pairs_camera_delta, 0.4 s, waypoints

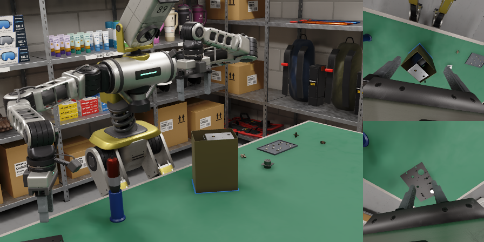R -340 230 1090, -1 96 28, 7 28 -96, 41. L 45 -92 1471, 4 95 30, 75 -22 62, 110. Base. Camera 1420, -4 -95 -30

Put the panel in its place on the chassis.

R: position x=-70 y=+39 z=-15 rotation rx=-0.9 ry=+31.4 rz=+10.0 grip=-5 | L: position x=+0 y=+0 z=+0 | base forward=+0 left=+0 turn_left=+0.0
